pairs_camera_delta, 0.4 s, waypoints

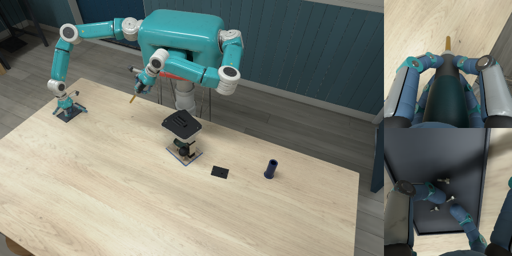R -739 -86 1551, 1 68 74, 8 73 -68, 13, tips 0 -13 111, 96 0 108, 0 13 111, -96 0 109. L -246 -189 1204, -53 44 72, -65 -76 -1, 22, tips 0 17 123, 16 0 123, 0 -19 122, -18 0 122. Base. Camera 1079, -1 -67 -74

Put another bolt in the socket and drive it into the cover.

R: position x=+3 y=+0 z=+1 rotation rx=+0.3 ry=+0.1 rz=-0.1 grip=+1 thumb thumb_x=+0 thumb_y=+0 thumb_z=+1 index index_x=+1 index_y=+0 index_z=+0 middle middle_x=+0 middle_y=+1 middle_z=+1 ring ring_x=+0 ring_y=+0 ring_z=+0 | L: position x=+0 y=+0 z=+0 grip=-15 thumb thumb_x=+0 thumb_y=-20 thumb_z=-12 index index_x=-30 index_y=-9 index_z=-21 middle middle_x=-1 middle_y=+33 middle_z=-24 ring ring_x=+29 ring_y=-9 ring_z=-19 | base forward=+0 left=+0 turn_left=+0.0
